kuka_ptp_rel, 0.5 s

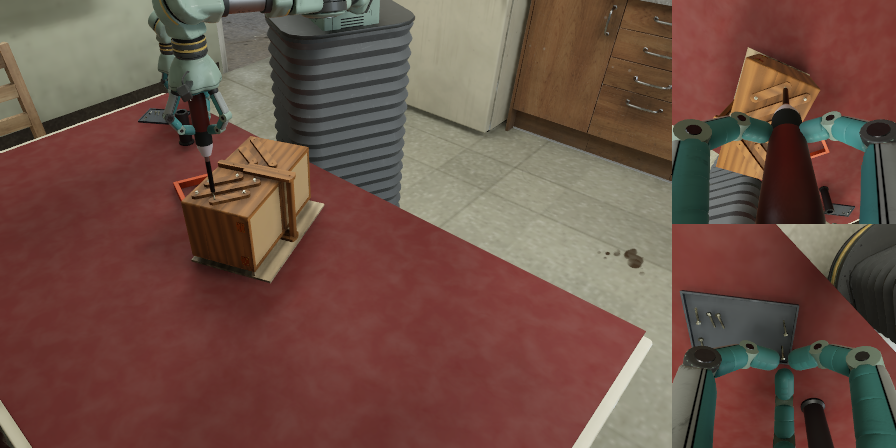R joints 68 39 -85 99 -139 100 83, 489 -201 75, 0 0 -100, -58 81 0, 11, tips 0 -14 133, 12 7 133, -12 7 133. L joints 117 58 -118 54 -115 115 -36, 519 578 337, 0 1 -100, 99 17 0, 26, tips 0 23 132, 18 -9 132, -17 -8 132. Torso joints 399. Base. Camera 634 1547 835, -29 -74 -61, -93 37 -1

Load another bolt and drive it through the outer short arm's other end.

R: PTP_REL {A1 0.02, A2 -0.07, A3 -0.02, A4 -0.09, A5 0.01, A6 0.02, A7 -0.02}
R: GRIP(11.1)
L: PTP_REL {A1 -0.41, A2 0.19, A3 0.23, A4 0.40, A5 0.11, A6 -0.45, A7 0.51}
L: GRIP(11.0)
L: SET_index({index_x -0.9, index_y -0.9, index_z 0.9})
